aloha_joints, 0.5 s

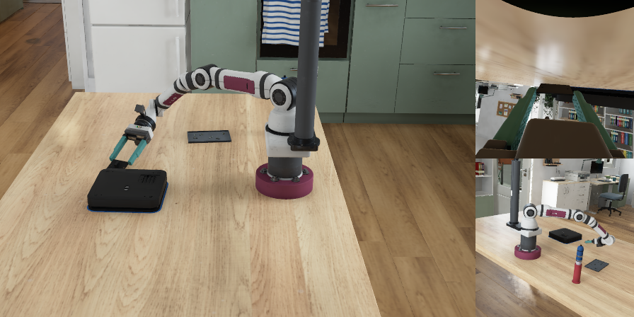R joints 39 87 43 28 105 15, 502 -136 23, 36 84 -40, -92 39 0, 57. Camera 144 1802 893, 0 -91 -41, -100 0 1
[0.687, 1.517, 0.751, 0.496, 1.826, 0.253, 0.71]

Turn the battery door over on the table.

[0.690, 1.539, 0.728, 0.492, 1.825, 0.253, 0.63]
